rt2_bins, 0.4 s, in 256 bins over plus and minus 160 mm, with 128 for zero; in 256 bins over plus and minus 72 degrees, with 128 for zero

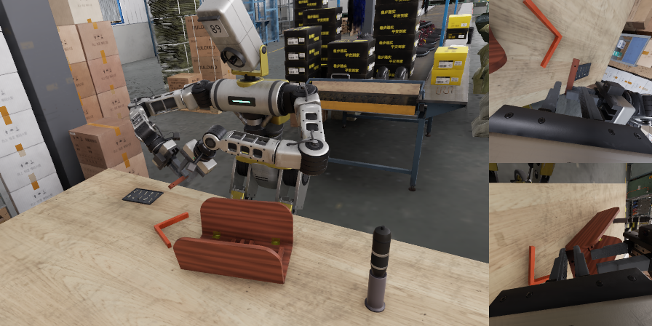R 351 -116 937, -1 71 -71, -1 71 71, 13. L 380 -73 967, 2 -71 -71, 2 -71 71, 35. Base. Camera 1087 664 1462, -74 -52 -43, -53 84 -10

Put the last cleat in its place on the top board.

0 128 128 128 128 128 128 254 128 123 124 128 128 128 173 128 128 128
